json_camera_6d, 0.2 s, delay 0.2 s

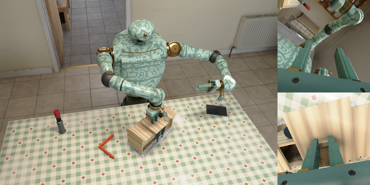R 93 171 1454, -1 75 67, -69 48 -54, 17. L 376 -27 1513, -98 12 -15, 11 -31 -94, 44. Base. Camera 1318, 1 -74 -67
{"right": {"position": [0.093, 0.171, 1.454], "rotation": [0.725, 0.464, -0.508, -0.688, 0.479, -0.545], "gripper": 0.017}, "left": {"position": [0.376, -0.027, 1.513], "rotation": [0.161, 0.942, -0.294, 0.107, -0.313, -0.944], "gripper": 0.044}, "base": [0.000, 0.000, 0.000]}

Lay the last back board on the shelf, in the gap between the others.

{"right": {"position": [0.105, 0.154, 1.483], "rotation": [0.721, 0.466, -0.512, -0.692, 0.449, -0.566], "gripper": 0.000}, "left": {"position": [0.376, -0.027, 1.513], "rotation": [0.162, 0.942, -0.293, 0.106, -0.312, -0.944], "gripper": 0.044}, "base": [0.000, 0.000, 0.000]}
